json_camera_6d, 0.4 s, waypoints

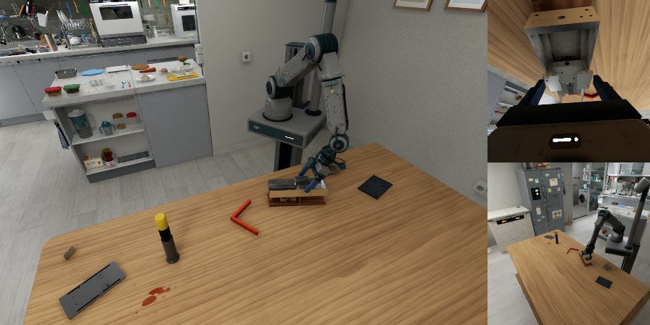R 261 82 1089, -49 72 50, 4 59 -81, 96. Base. Camera 811, -2 -81 -59
{"arm": {"position": [0.261, 0.082, 1.089], "rotation": [0.873, 0.370, 0.318, 0.043, 0.591, -0.806], "gripper": 0.096}, "base": [0.000, 0.000, 0.000]}

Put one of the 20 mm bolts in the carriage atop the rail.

{"arm": {"position": [0.280, 0.056, 1.074], "rotation": [0.889, 0.432, 0.155, -0.092, 0.498, -0.862], "gripper": 0.096}, "base": [0.000, 0.000, 0.000]}
